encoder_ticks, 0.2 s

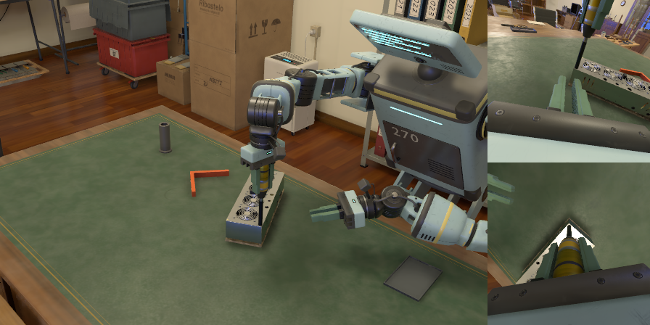R joints 132 7 -92 37 -82 96 -55, 685 -134 195, 1 3 -100, 100 -9 0, 32. L joints 82 29 -69 110 -1 -37 -122, 594 -23 116, 75 -63 -18, -64 -76 0, 12. Torso joints 334. Base. Camera 1561 674 918, -62 -62 -48, -72 70 2
3548,2133,997,2467,1119,3139,1420,32,2981,2380,1257,3296,2033,1629,663,12,334,0,0,2048

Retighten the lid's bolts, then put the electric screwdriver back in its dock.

3549,2131,996,2463,1118,3141,1419,0,2982,2380,1257,3296,2034,1629,663,12,334,0,0,2048
